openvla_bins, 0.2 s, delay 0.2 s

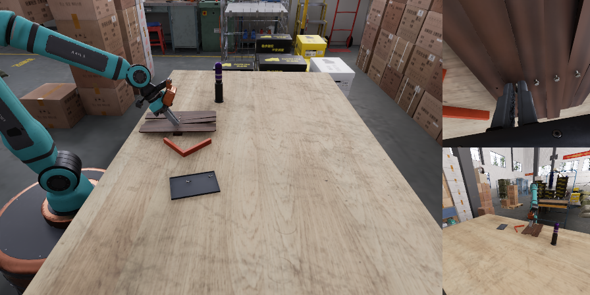R -188 -106 1072, 53 69 49, 0 -58 81, 6. Base. Camera 572, -1 -82 -58

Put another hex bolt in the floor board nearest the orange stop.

128 128 128 128 128 128 0 128 128 128
